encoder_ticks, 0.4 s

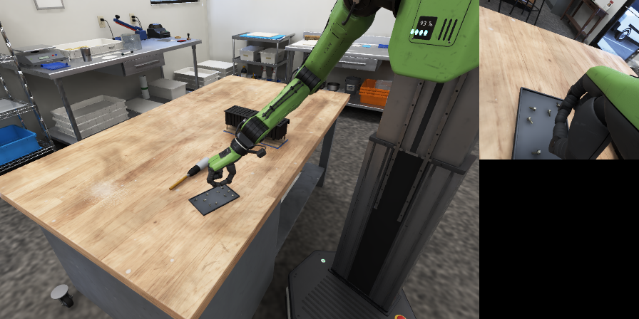R joints -25 35 97 -36 49, 364 -396 52, 10 -4 -99, 91 -40 11, 0, tips 17 38 106, 20 51 108, 6 44 65, -10 42 57. Torso joints 831. Base. Camera 765 183 606, -54 -64 -54, -76 65 0
1767,2443,3154,1635,2609,0,17,38,106,20,51,108,6,44,65,-10,42,57,831,0,0,2048

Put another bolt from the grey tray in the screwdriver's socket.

1765,2447,3161,1630,2613,0,18,41,104,20,48,106,6,44,66,-10,42,57,842,0,0,2048
